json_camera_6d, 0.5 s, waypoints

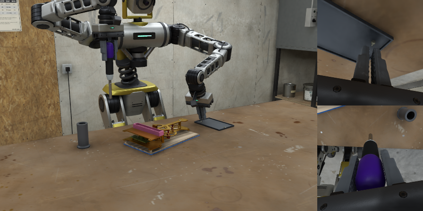R -183 -181 1225, 1 97 25, -72 18 -67, 35. L 196 49 1470, 22 81 55, -84 -13 52, 6. Base. Camera 450, -1 -97 -25
{"right": {"position": [-0.183, -0.181, 1.225], "rotation": [0.693, 0.176, -0.699, -0.721, 0.181, -0.669], "gripper": 0.035}, "left": {"position": [0.196, 0.049, 1.470], "rotation": [-0.491, 0.578, -0.651, -0.843, -0.127, 0.523], "gripper": 0.006}, "base": [0.000, 0.000, 0.000]}

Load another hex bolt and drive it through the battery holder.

{"right": {"position": [-0.183, -0.182, 1.225], "rotation": [0.693, 0.176, -0.699, -0.721, 0.181, -0.669], "gripper": 0.000}, "left": {"position": [0.195, 0.060, 1.473], "rotation": [-0.495, 0.574, -0.652, -0.843, -0.134, 0.522], "gripper": 0.008}, "base": [0.000, 0.000, 0.000]}
